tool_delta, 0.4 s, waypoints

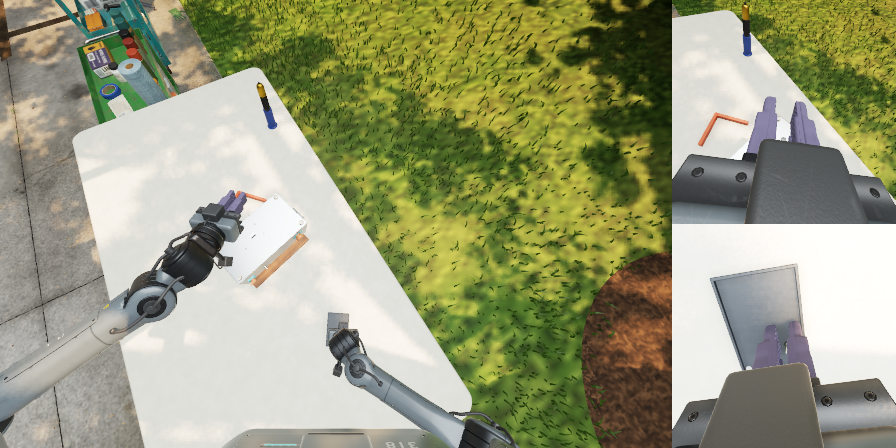R 23 980 -30, 0 99 12, 100 0 -3, 12. L -247 570 291, 17 42 89, 98 0 -18, 18. Base. Head 0 69. Camera 1757, 0 93 36, 100 0 0

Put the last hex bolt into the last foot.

R500499500500500500488 L500500500 E500500
